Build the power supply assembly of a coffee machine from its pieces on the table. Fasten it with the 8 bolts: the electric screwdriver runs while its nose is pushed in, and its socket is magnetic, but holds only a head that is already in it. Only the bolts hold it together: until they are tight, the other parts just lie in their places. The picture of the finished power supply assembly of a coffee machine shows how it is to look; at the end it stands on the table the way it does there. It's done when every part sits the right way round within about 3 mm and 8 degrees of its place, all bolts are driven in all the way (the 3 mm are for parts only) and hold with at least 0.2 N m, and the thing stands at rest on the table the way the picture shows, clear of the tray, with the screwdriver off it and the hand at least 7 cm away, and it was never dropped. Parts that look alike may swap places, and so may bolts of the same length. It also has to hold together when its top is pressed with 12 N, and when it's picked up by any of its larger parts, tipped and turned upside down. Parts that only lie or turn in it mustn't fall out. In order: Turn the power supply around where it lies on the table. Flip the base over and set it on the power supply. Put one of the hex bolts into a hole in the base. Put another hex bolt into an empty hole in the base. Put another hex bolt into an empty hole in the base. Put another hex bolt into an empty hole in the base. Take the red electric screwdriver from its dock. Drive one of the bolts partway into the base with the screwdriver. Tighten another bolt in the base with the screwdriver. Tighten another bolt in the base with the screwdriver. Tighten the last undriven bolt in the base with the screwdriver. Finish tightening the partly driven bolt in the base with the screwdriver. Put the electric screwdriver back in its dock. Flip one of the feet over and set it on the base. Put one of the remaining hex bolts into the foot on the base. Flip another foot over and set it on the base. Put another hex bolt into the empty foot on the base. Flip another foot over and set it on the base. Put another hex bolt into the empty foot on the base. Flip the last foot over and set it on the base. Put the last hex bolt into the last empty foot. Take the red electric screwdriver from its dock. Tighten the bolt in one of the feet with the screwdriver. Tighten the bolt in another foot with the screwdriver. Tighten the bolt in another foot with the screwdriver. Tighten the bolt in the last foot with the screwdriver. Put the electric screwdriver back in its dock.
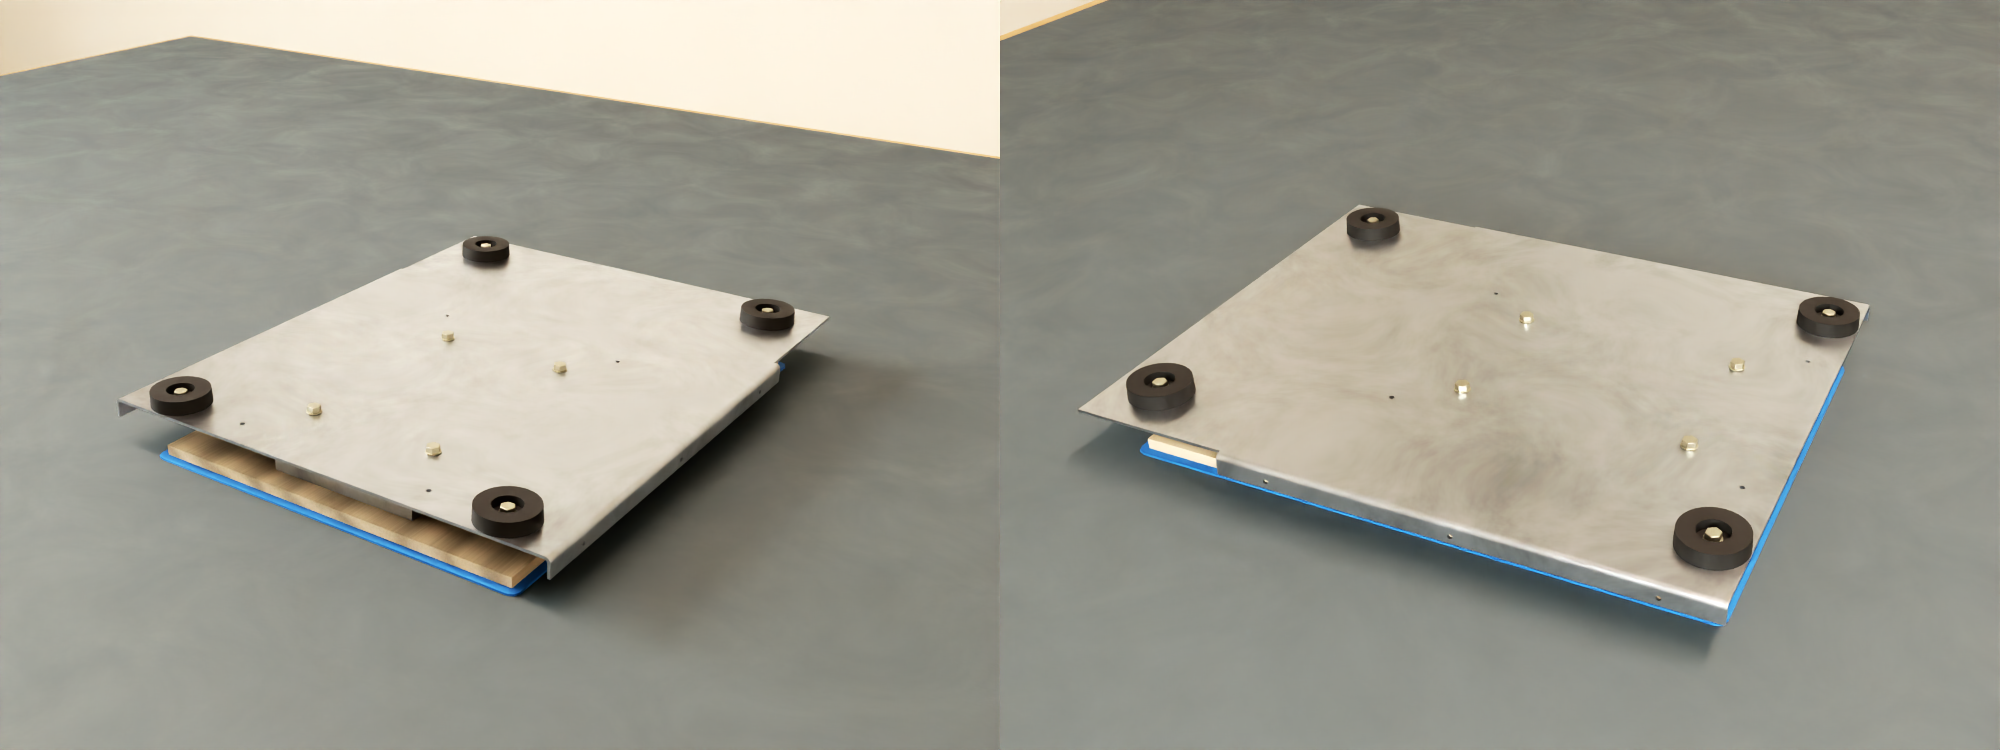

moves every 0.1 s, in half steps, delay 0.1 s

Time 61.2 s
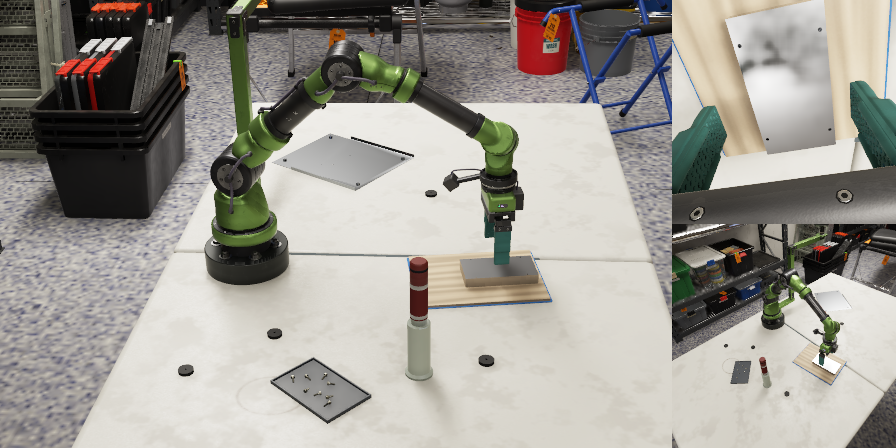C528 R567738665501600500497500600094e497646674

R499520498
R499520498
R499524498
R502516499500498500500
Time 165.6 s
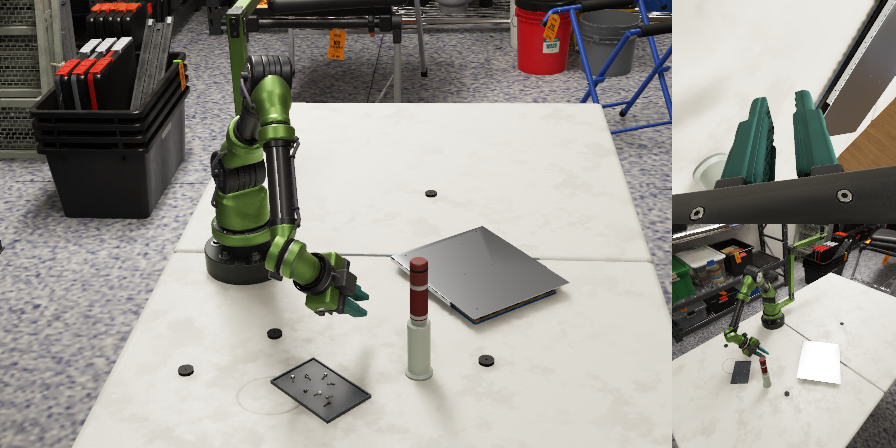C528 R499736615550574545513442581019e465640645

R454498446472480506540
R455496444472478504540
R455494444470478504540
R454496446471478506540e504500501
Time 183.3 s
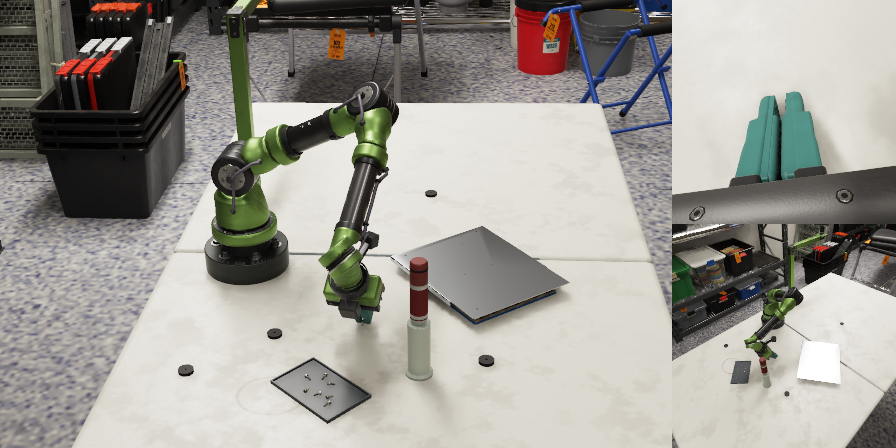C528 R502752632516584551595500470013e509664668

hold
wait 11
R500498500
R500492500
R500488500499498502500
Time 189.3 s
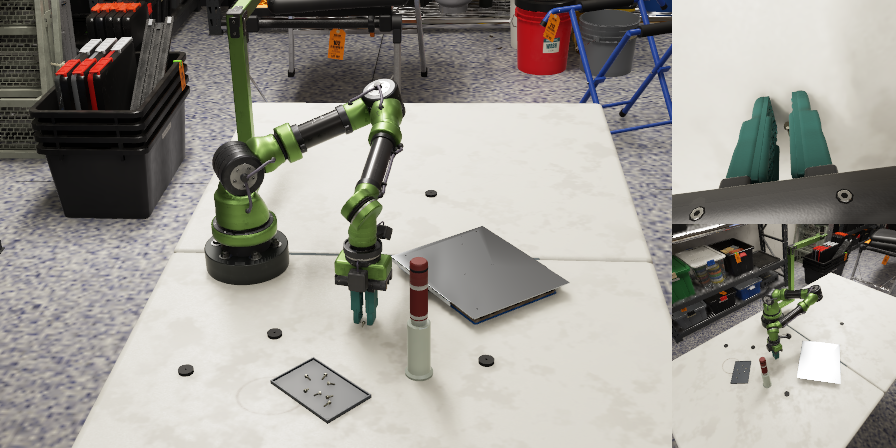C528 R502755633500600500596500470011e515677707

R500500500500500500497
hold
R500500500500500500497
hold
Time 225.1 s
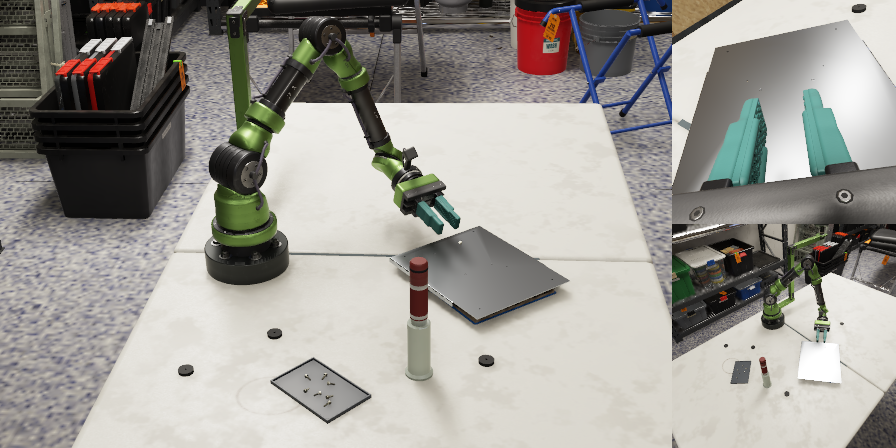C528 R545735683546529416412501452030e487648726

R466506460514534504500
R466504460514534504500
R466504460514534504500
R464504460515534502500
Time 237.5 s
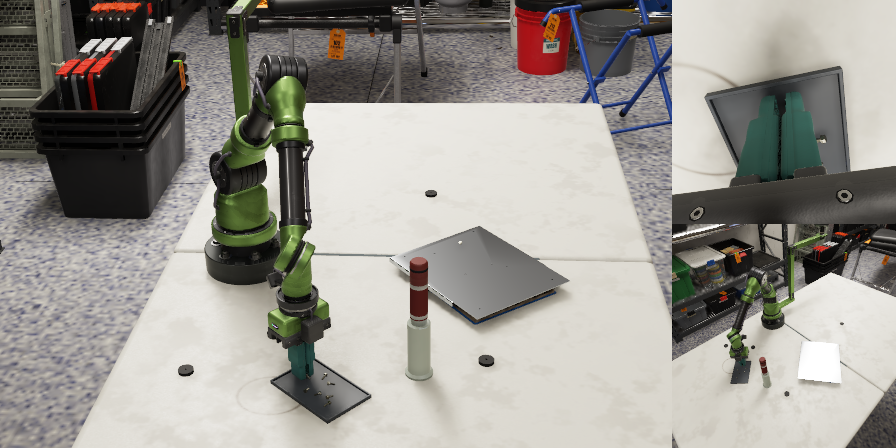C528 R475753592500600500577500563006e471641648

R522470519508512492500
R534480532511520489500
R542490540515524486500
R545496542518526483500
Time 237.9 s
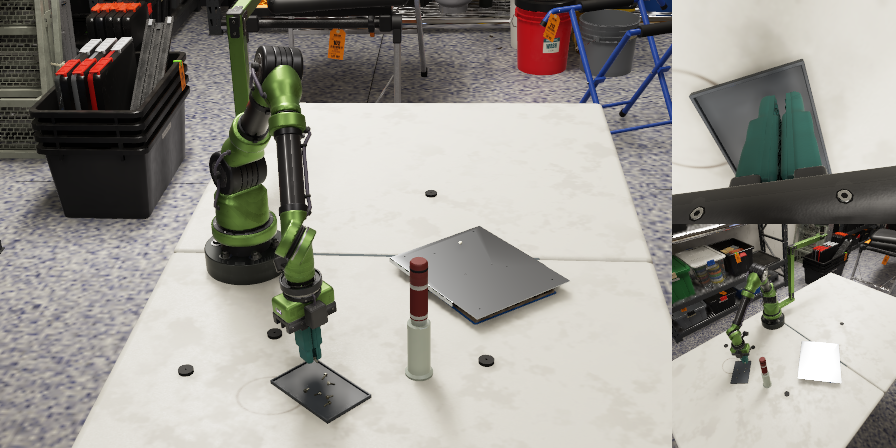C528 R479747596506600505583492556006e469637651

R545496542518526483500
R545494542519526484500
R545494542521526486500
R545496542523526485500
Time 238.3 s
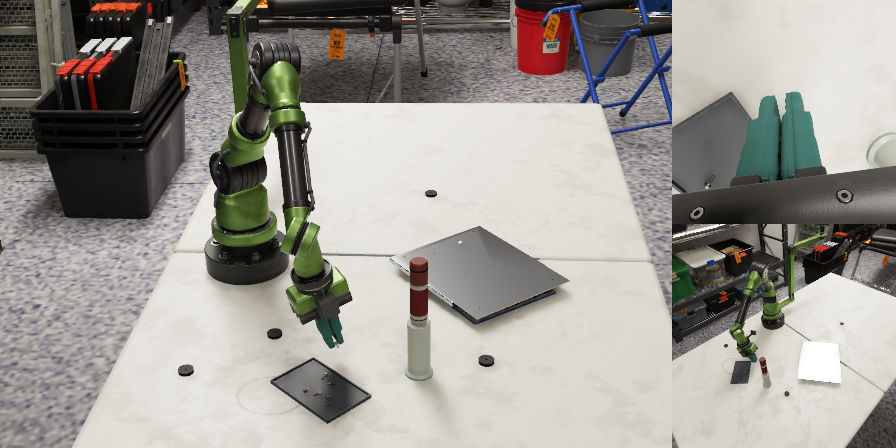C528 R490746605521597515590475536006e468636652

R545494542523524485500
R545494543523524487500
R547494543523524487500
R551494540526522489500
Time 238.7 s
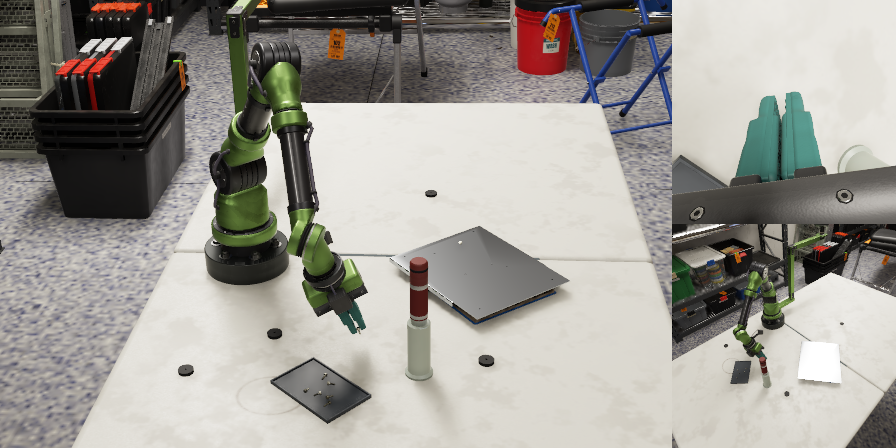C528 R500744615535590526591461512006e468636652

R550494538526522489500
R549496540526522489500
R547494543526520491500
R545492542529520492500
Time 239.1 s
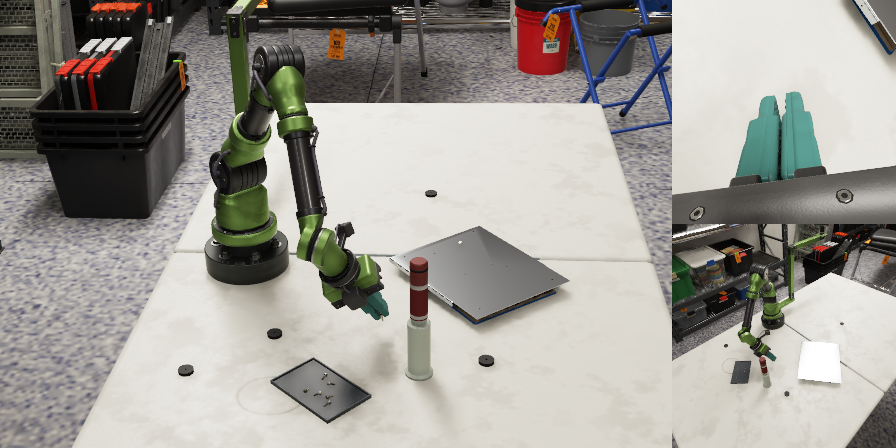C528 R511743623548580536587453488006e470638651

R545490542529520492500
R546490539529520492500
R546492539529518494500
R545492542531518493500
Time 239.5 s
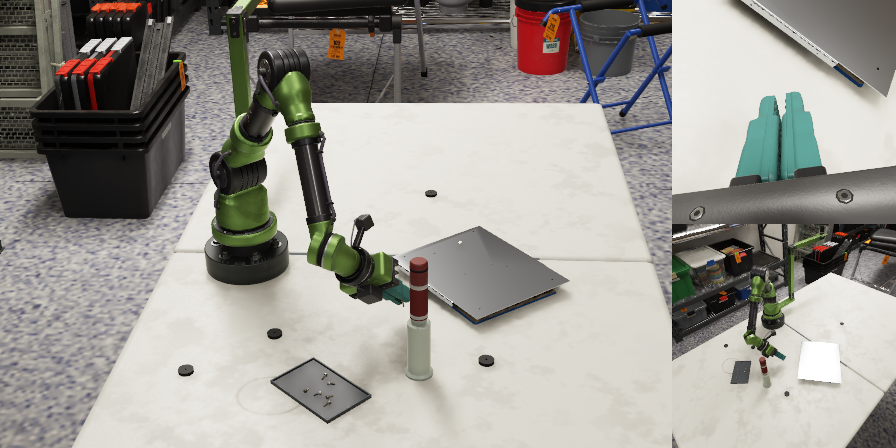C528 R521741632559568544581453465006e472639650

R545492542531516493500
R544492540531516493500
R542492540532516495500
R544490538532514497500
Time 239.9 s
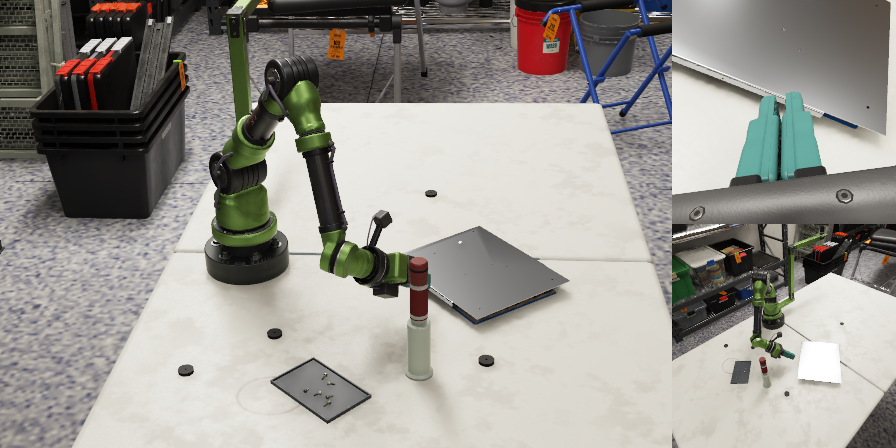C528 R532740641568553551573460444006e475642648

R544490540532514497500
R544490540532514497500
R544492540532512497500
R547492541532512497500
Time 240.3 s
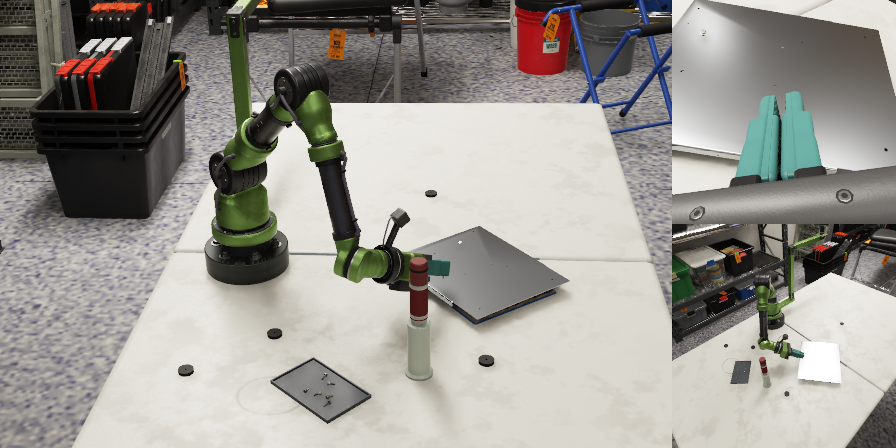C528 R541738650575538554565475428006e479646647

R542492540532510497500
R532494535527508499500
R523504525518506499500
R514520515510502499500
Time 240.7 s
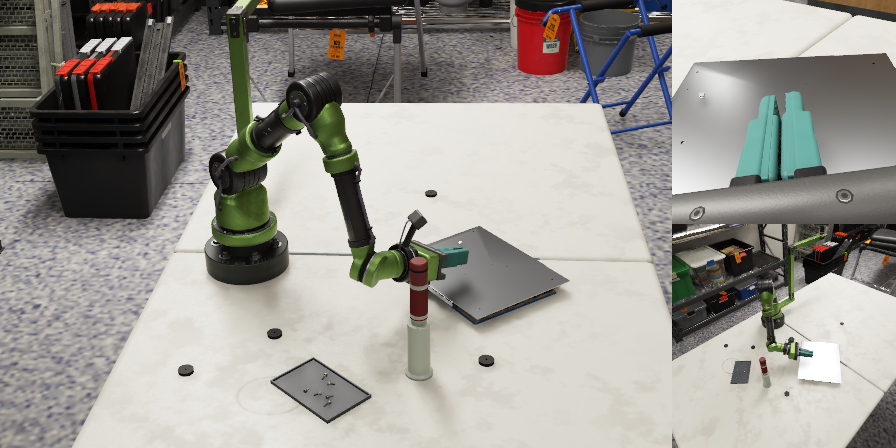C528 R551736659580523555558492419006e484650646

R505526505
R501522502502500499500
R499514502
R498508501
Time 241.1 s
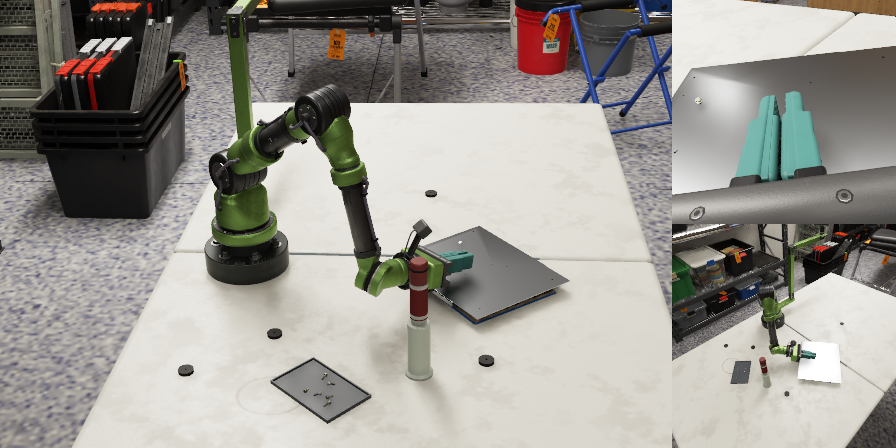C528 R553741661581520556558496418006e488655643

R498506501
R500504500
hold
hold
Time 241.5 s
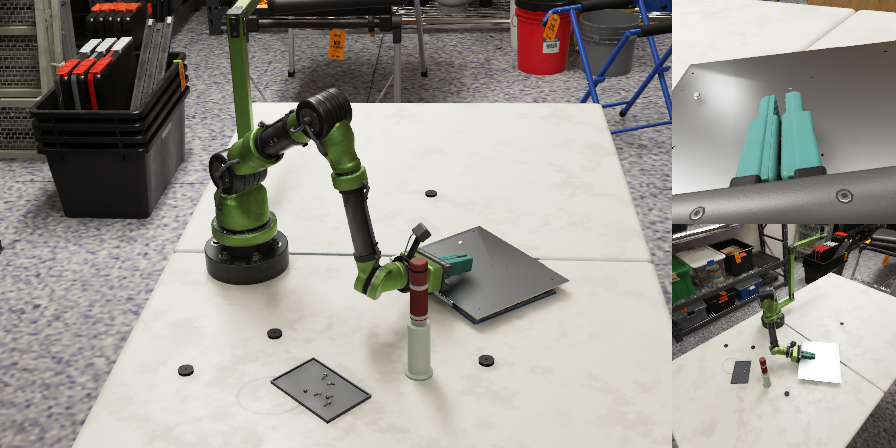C528 R552742661581520556558496418006e488656643

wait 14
R500502500
R500504500
hold
R500502500
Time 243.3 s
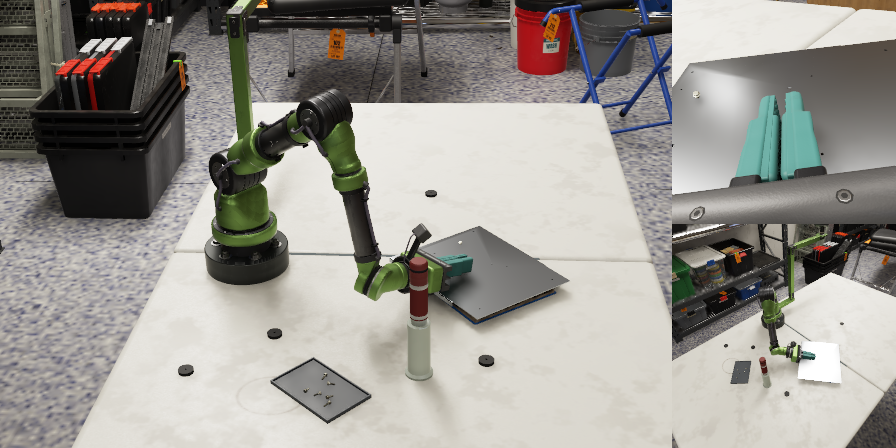C528 R552743661581520556558496418006e488656643

R499502498
R499504498
hold
hold
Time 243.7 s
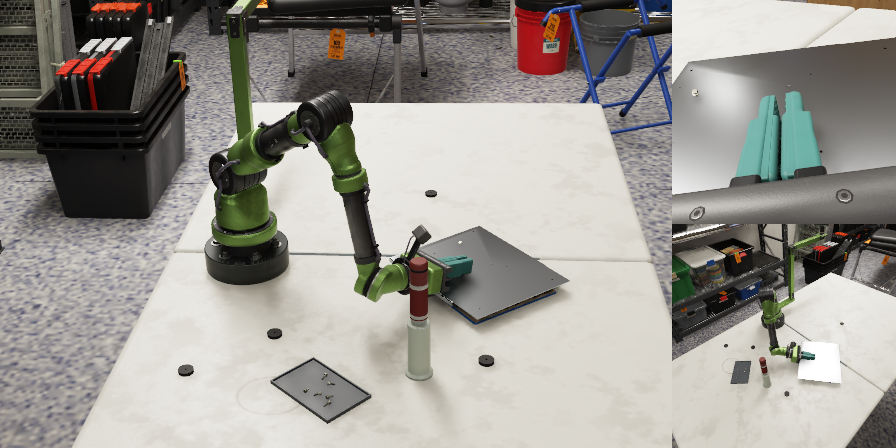C528 R552743661581520556558496418006e488657642

hold
R502500499
hold
hold
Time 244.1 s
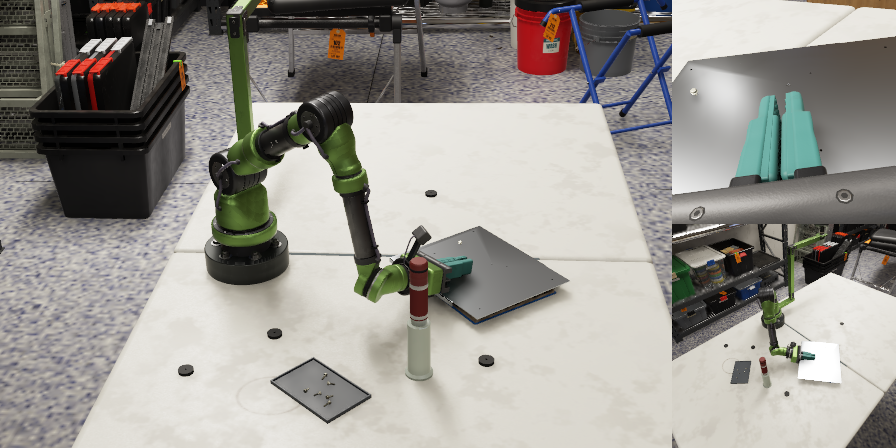C528 R552743661580520556558496418006e488657642

R501502502
hold
R499502502
hold
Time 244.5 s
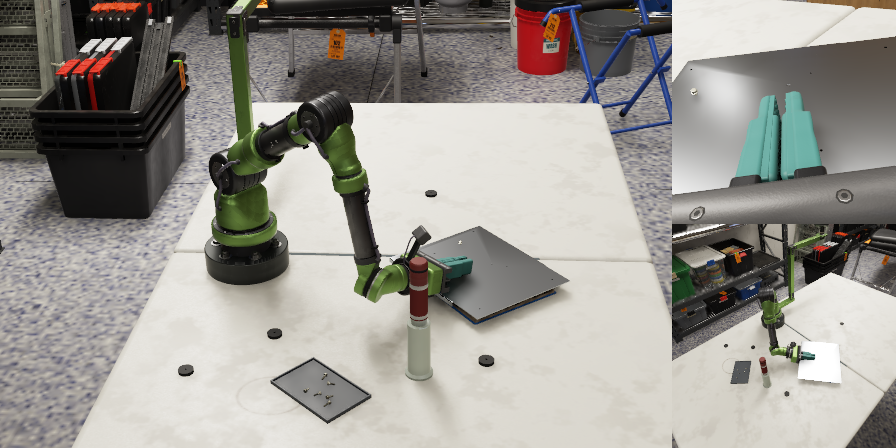C528 R552743661581520556558496418006e488657642

R498502501
hold
R498502499
R499502498
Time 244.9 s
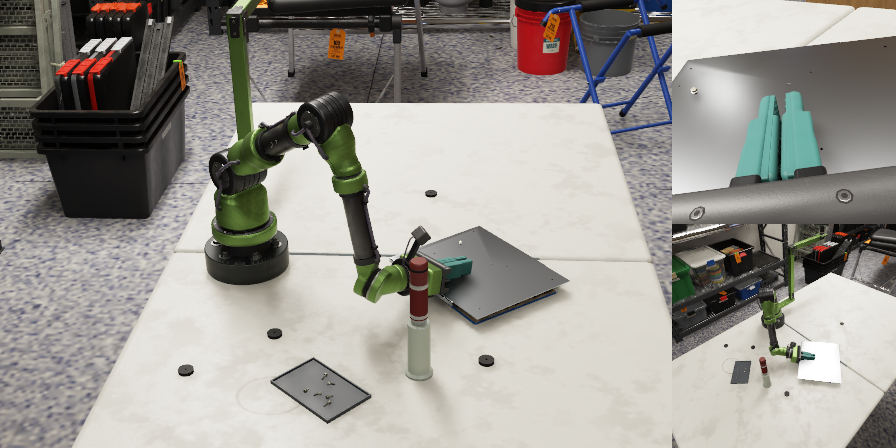C528 R552743661581520556557495418006e488657642

hold
R501500498
R500500500
R498500501
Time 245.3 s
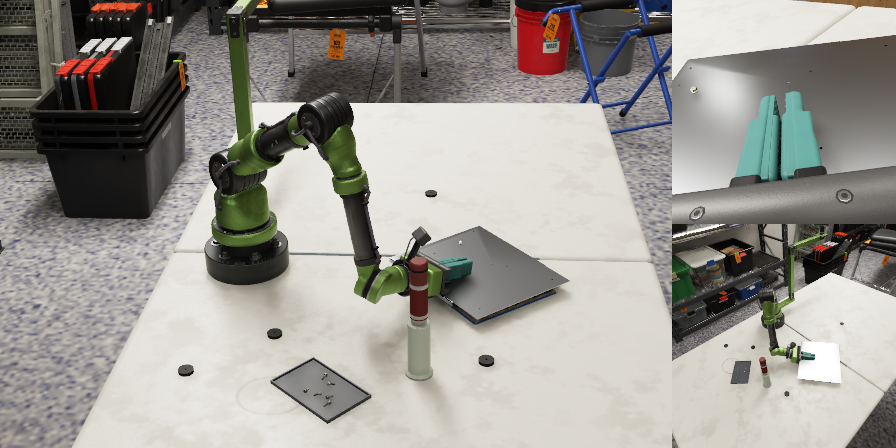C528 R552744661580520556558496418006e488658642

R497500503
R496500501
hold
hold
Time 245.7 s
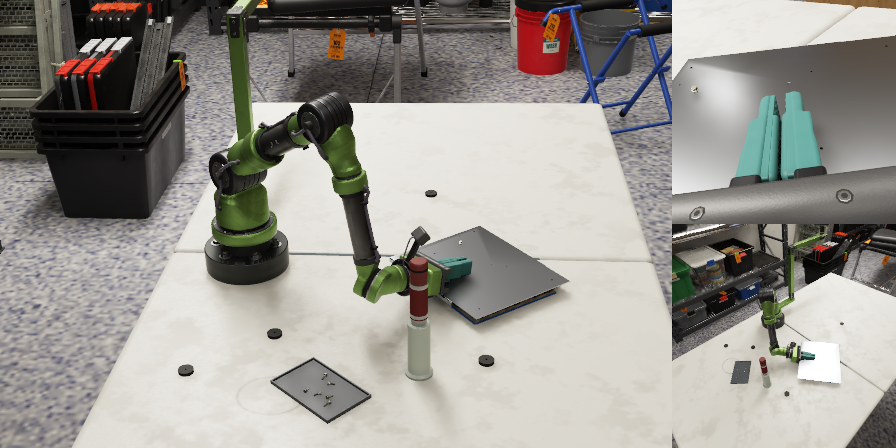C528 R552744661581520556557495418006e488657642

hold
R498500499
hold
hold
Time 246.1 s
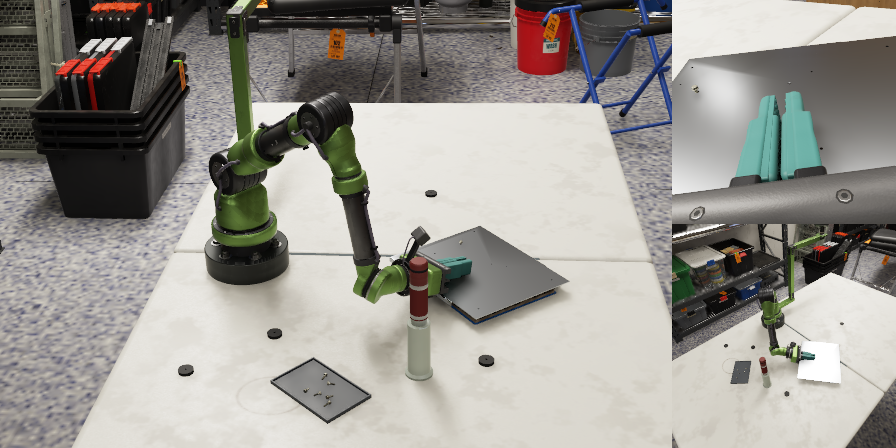C528 R552744661581520556558495418006e488657642

hold
hold
hold
hold
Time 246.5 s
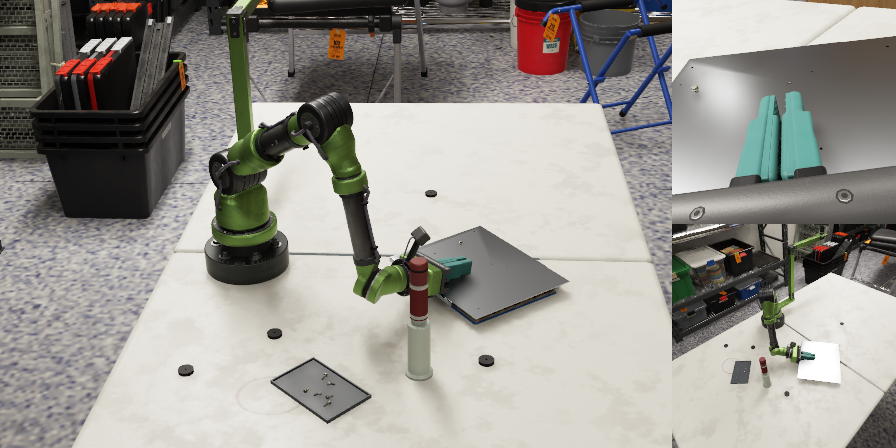C528 R552744661581520556558495418006e488657642

hold
hold
hold
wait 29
R496500499
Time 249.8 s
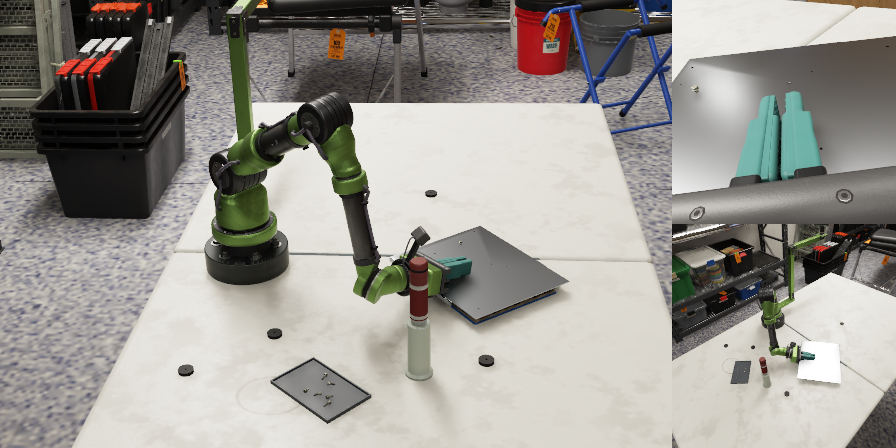C528 R552744661581520556558495418006e488657642

R494500502
R494500502
R494502502
hold
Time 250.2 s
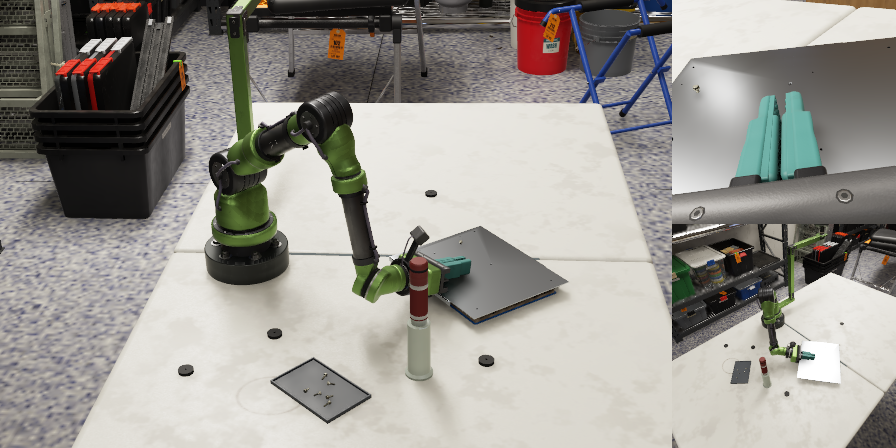C528 R552743661581520556557495418006e488657642

R496504501
R496506501
R496506501
R496506501
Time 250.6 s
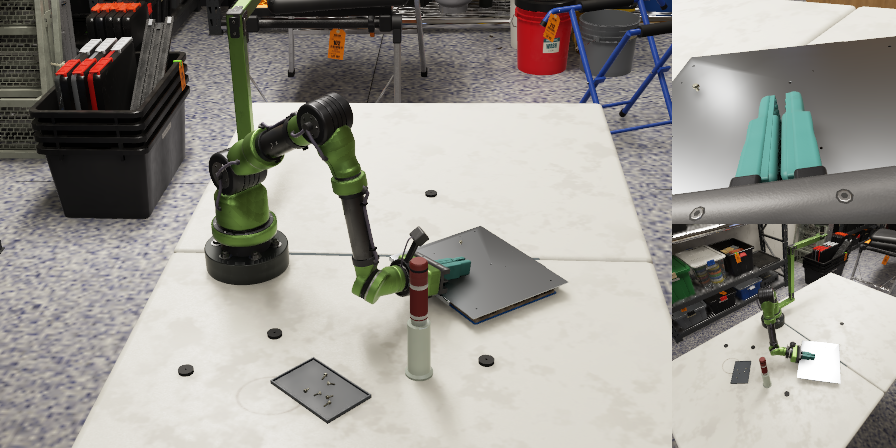C528 R551744661581519555557495418006e488658642

hold
hold
hold
hold
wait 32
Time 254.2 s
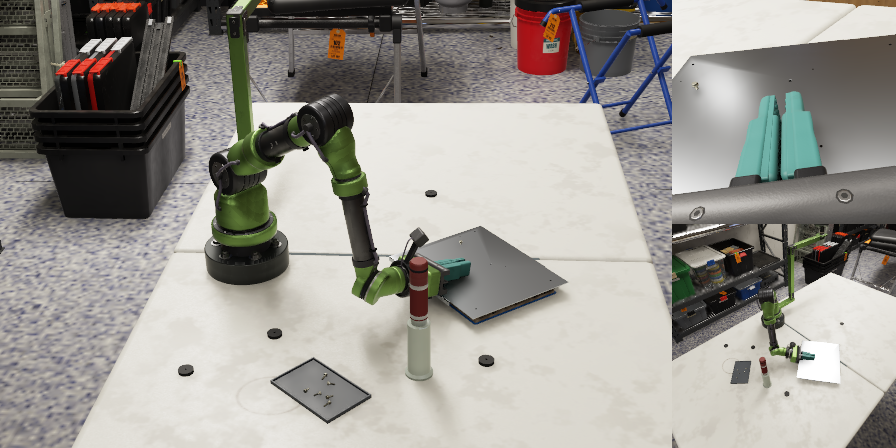C528 R551744661581520555557495418006e488658641

R496502501501500502524
hold
hold
hold
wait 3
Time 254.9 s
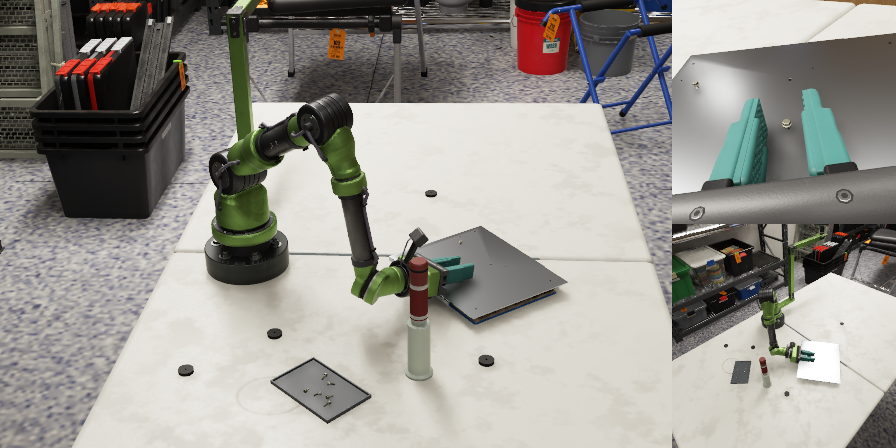C528 R551744661581520555557496418030e488658641

hold
hold
hold
hold
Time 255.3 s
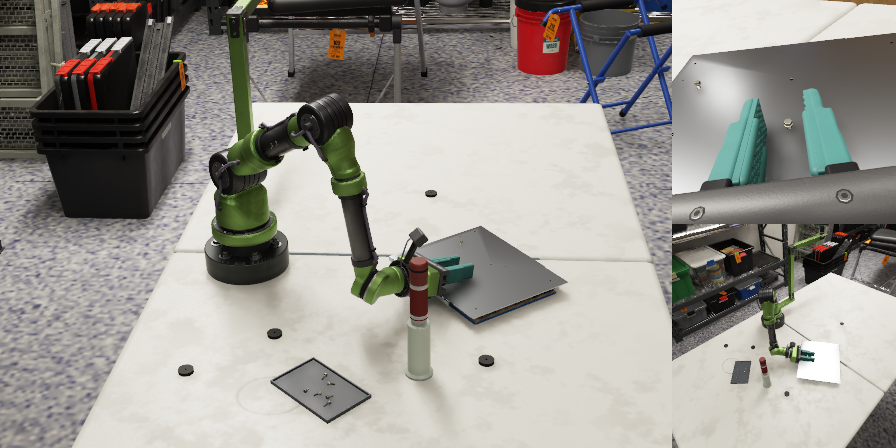C528 R551744661581520556557496418030e488658641

R500502500498500501500
hold
hold
hold
hold
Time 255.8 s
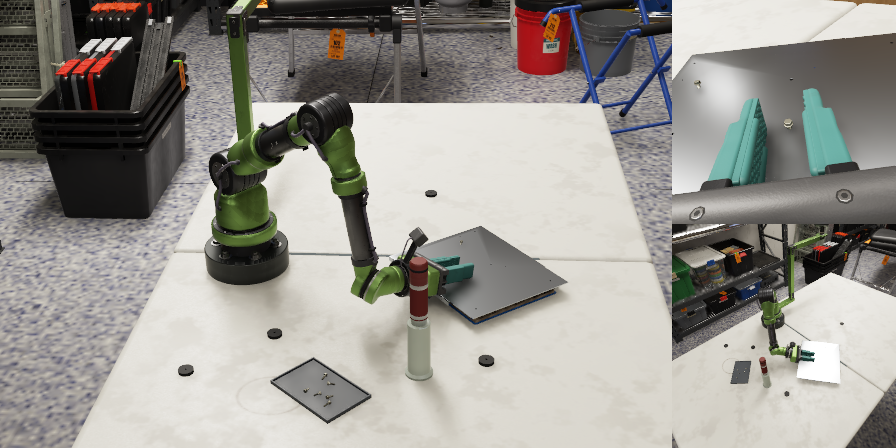C528 R551744661581520555557496418030e488658642

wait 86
R500496500
R500486500
R495466495
R484448488
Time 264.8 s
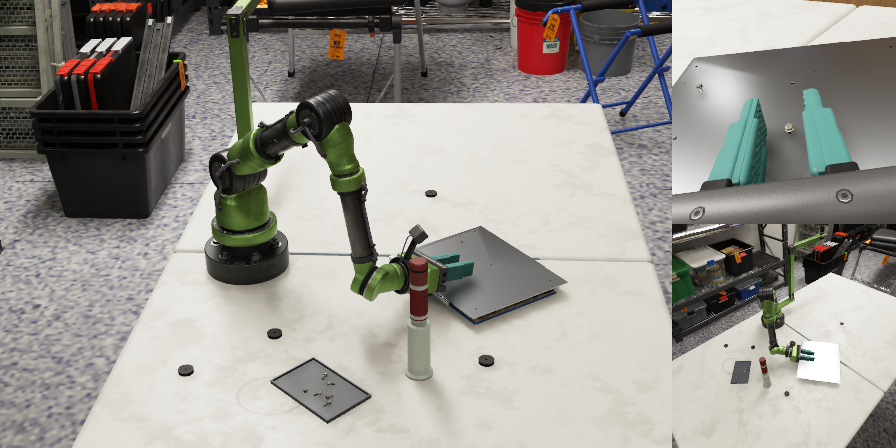C528 R551742661581521555557496418030e488656642

R474440472492498500500
R464442454482494501500
R458448439473494501500
R452452432469494502500
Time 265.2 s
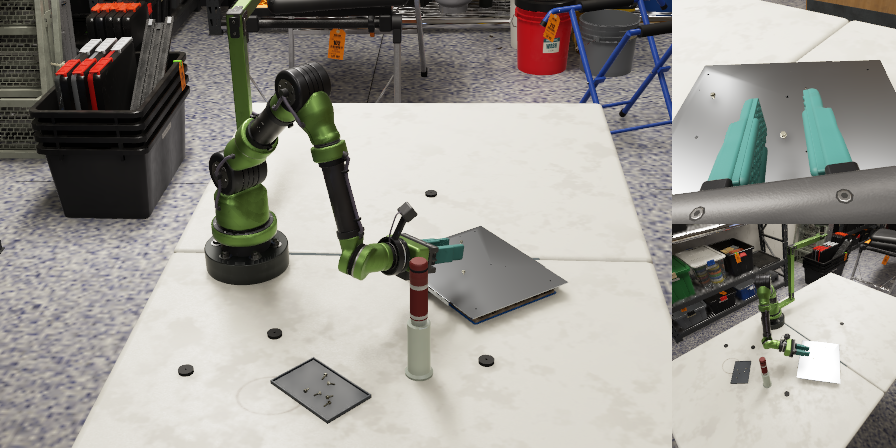C528 R544729653579526555559488420030e479645647

R453460436470494504500
R459470443475496507500
R455482442476496511500
R441496431475498515500
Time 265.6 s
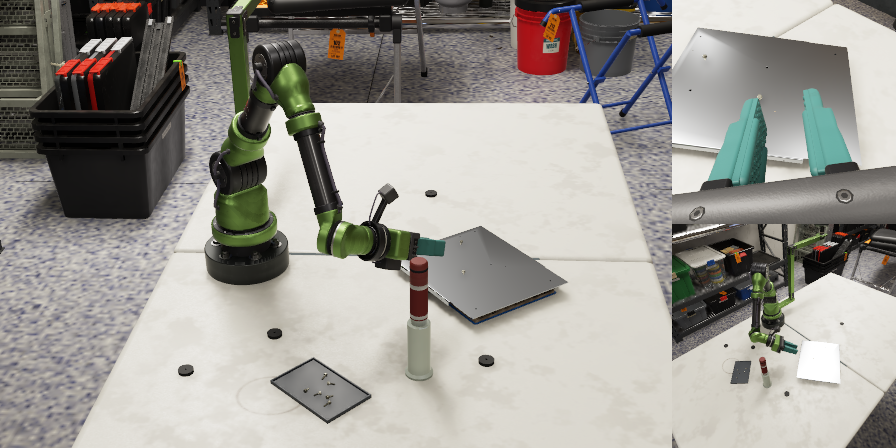C528 R534721639576542550563474427030e470637653

R433504425477500521500
R430508426475500523500
R430508426473500524500
R431508424474500526500
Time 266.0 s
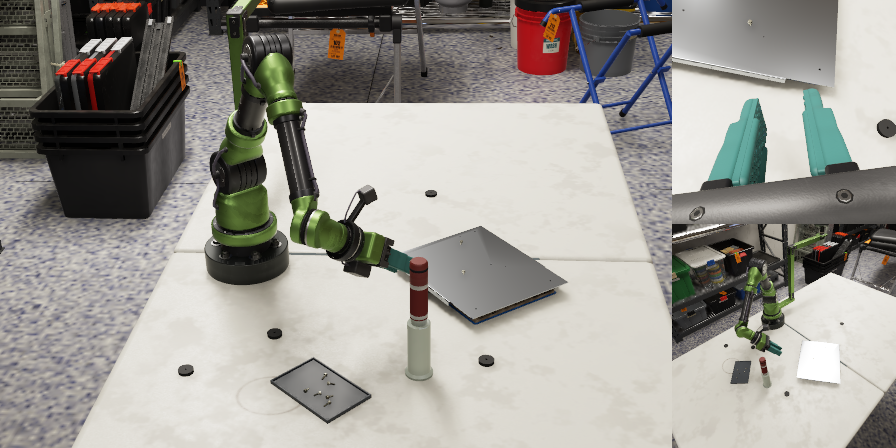C528 R518722623567562541568471432030e465634655

R431512424475498528500
R433520430479498529500
R437536439484496531500
R441552446489492534500
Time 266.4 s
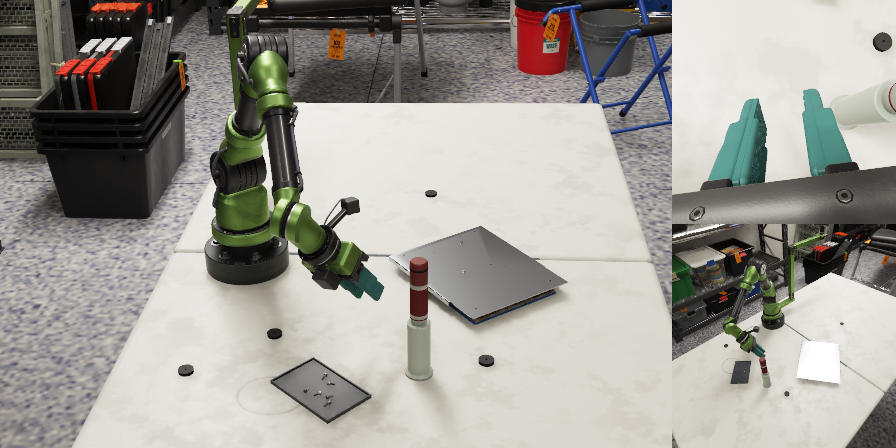C528 R503726607551581529574476438030e463634654

R444562447491490536500
R442568450493490535500
R447566459494490531500
R459558472496492522500
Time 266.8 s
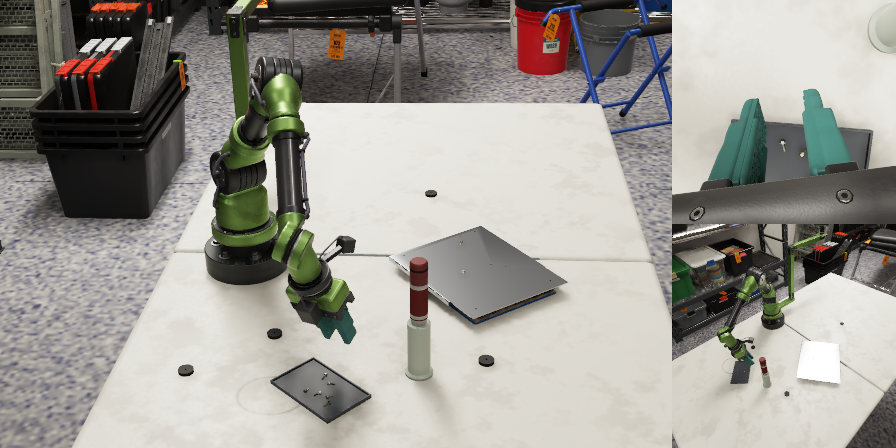C528 R490740596525593527583494445030e469641646

R475546484497496513500
R490534493498498507500
R499522498
hold
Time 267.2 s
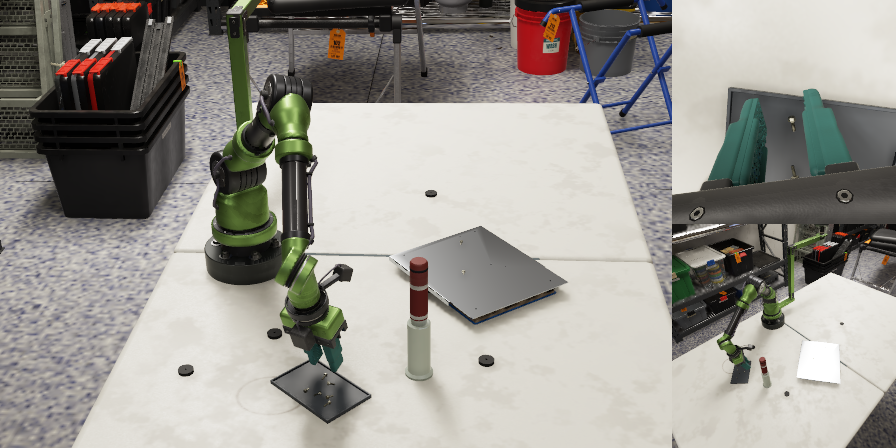C528 R485749593516595527585500448030e473647640

hold
R500500500
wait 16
R500500500500500500484
hold
hold
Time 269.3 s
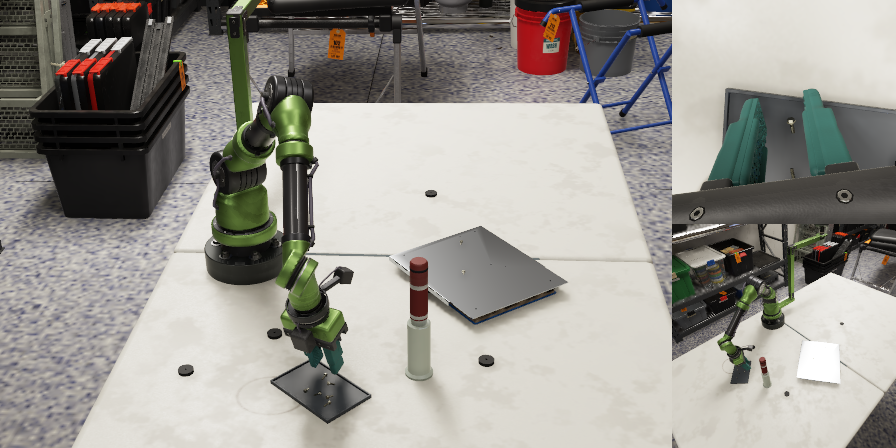C528 R485750593516595526585500447030e473648640

hold
hold
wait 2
R502504499
R501510498
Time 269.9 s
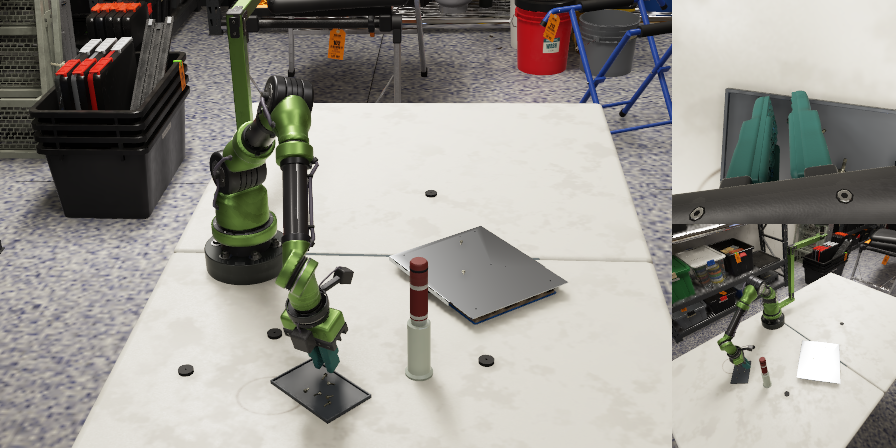C528 R485750593516595526585500447014e473648640

R501512498
R501510498
R501508498
hold
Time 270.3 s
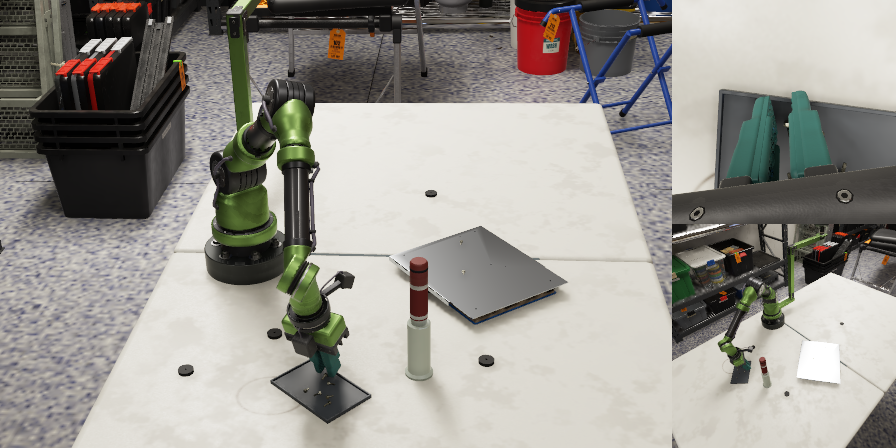C528 R486752592516595526585500448014e474649639

R500502500
R500502500500498500486
hold
R500500500500500500500
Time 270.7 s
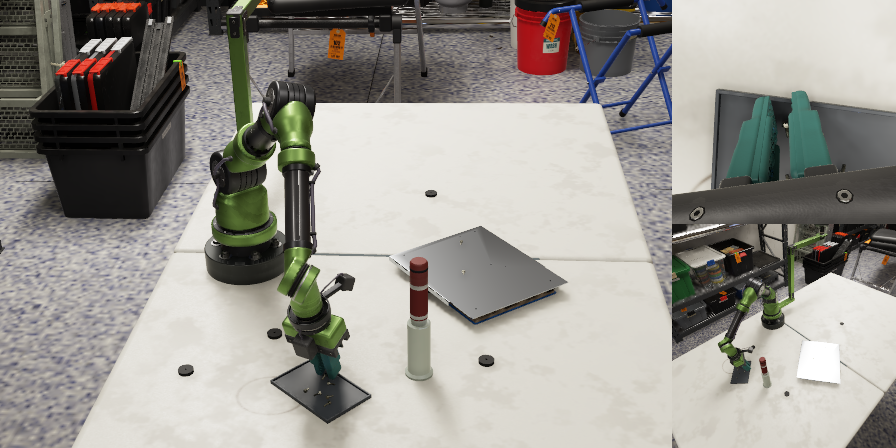C528 R486753592516595526585500448014e474650638

hold
hold
hold
hold
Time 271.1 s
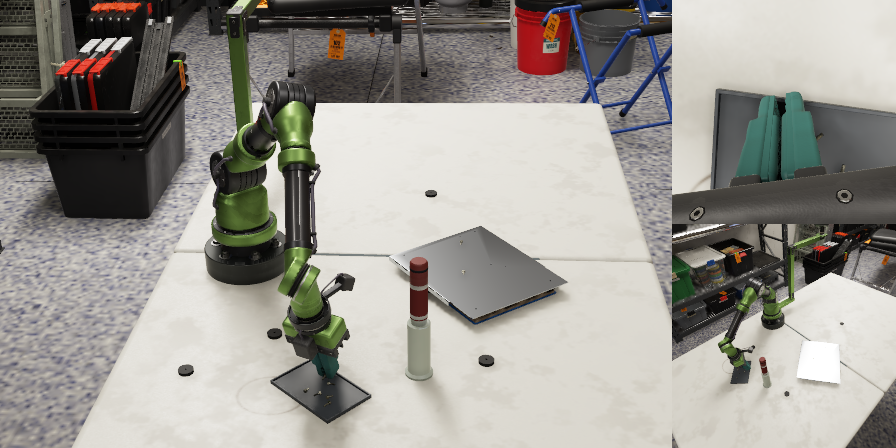C528 R486753592516595526585500448006e474650638

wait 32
R500498500500500500505
R500488500
R501480502
R505478509500498500500
R510480522500494500500
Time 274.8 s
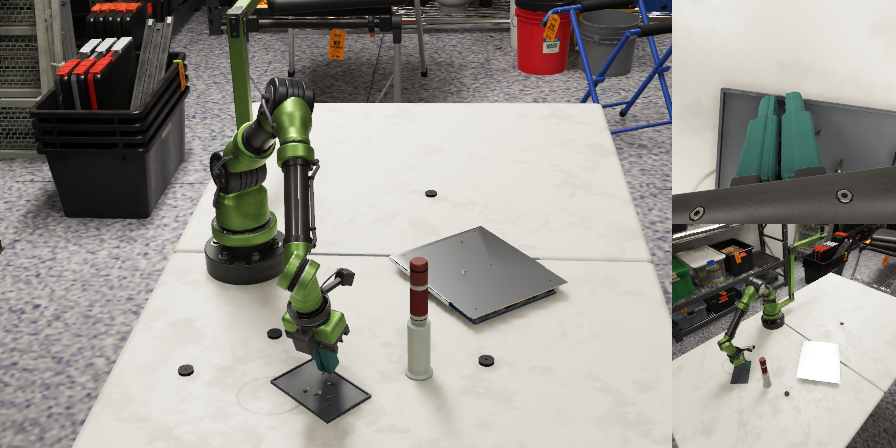C528 R486750593516595526586500448006e474648639

R519488547500490500500
R526496570500486500500
R529502583500482500500
R533504588502480499500
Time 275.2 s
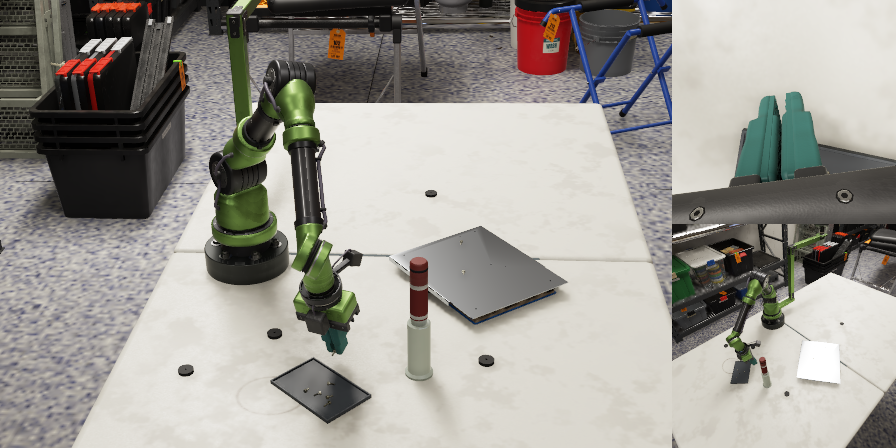C528 R491748605513595527590500456006e474643646

R534502592502480499500
R533500590500480500500
R528498579500482500500
R524502564502486499500
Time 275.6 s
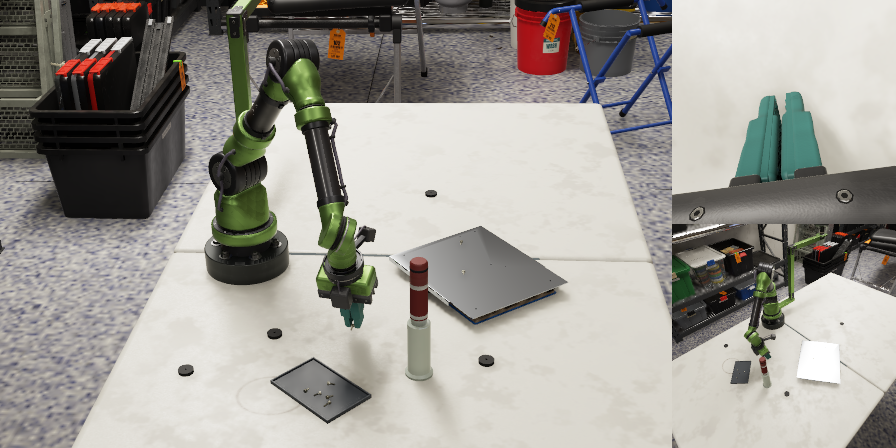C528 R498748624509595529595500470006e475637657

R516512541502492499500
R507522519501496502500
R504522507
R503514503
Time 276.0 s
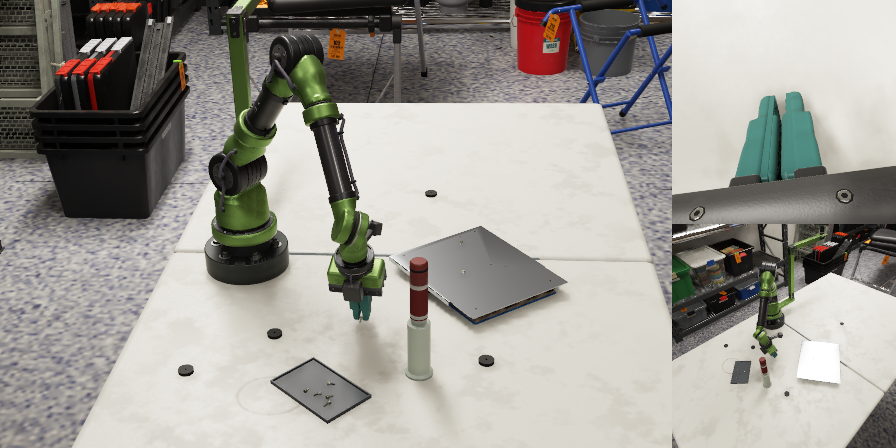C528 R501751632507595530597501476006e477636660

R501510502
R500508500499500498524
hold
hold
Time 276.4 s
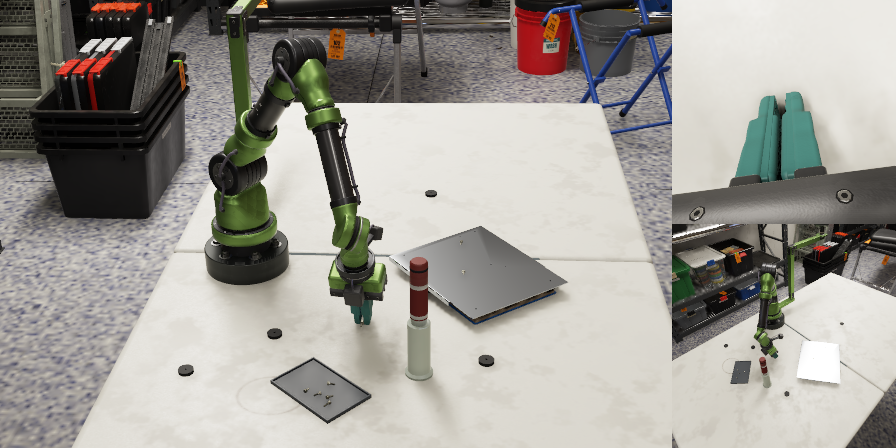C528 R501754632507595530597500476006e478637659

R500500500
hold
hold
hold
